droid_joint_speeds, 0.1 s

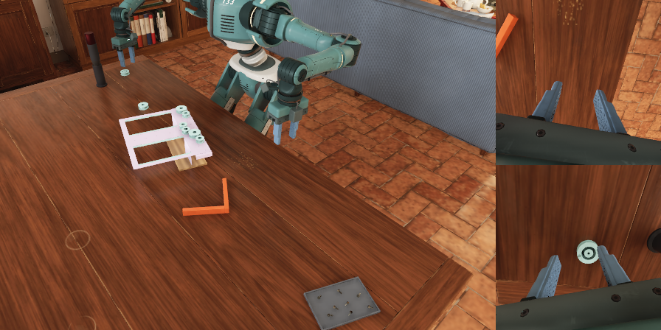R joints 83 88 -98 116 -96 73 -83, 356 -401 816, 5 6 -100, 93 37 7, 55. L joints 107 97 -100 91 -92 97 -102, 332 587 922, 0 -1 -100, -99 11 0, 48. Torso joints 327. Base. Camera 1014 1185 1554, -52 -57 -64, -76 65 2

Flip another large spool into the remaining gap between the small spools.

[-0.13, -0.21, -0.01, -0.07, -0.13, 0.05, -1.04, 0.50, 0.00, 0.01, 0.00, 0.00, 0.00, 0.00, 0.00, 0.56, 0.000, 0.000, 0.000, 0.00]
